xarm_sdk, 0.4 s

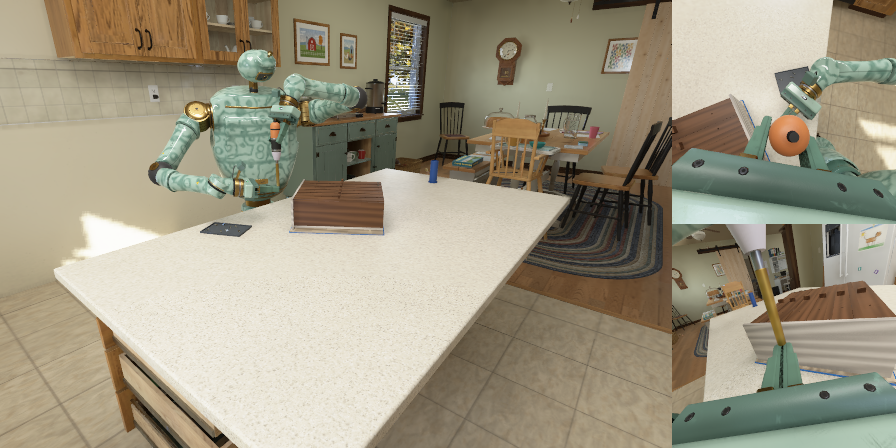R 506 -5 873, -1 99 -13, 100 1 0, 2. L 507 3 1055, 25 -45 -86, -88 -48 0, 35. Base. Camera 1854 -268 1240, -88 33 -35, 35 94 0
right.set_servo_cartesian([506.2, -4.8, 873.5, -179.8, -82.3, 90.4])
right.set_gripper_position(13)
left.set_servo_cartesian([507.0, 3.1, 1054.5, -179.9, -30.9, -61.2])
left.set_gripper_position(271)
base.move(0.0, 0.0, 0.0)

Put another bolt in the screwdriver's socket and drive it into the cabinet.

right.set_servo_cartesian([505.5, -5.5, 872.1, -178.3, -81.9, 88.9])
right.set_gripper_position(107)
left.set_servo_cartesian([506.5, 3.2, 1056.7, -180.1, -31.1, -61.1])
left.set_gripper_position(0)
base.move(0.0, -0.1, 0.0)
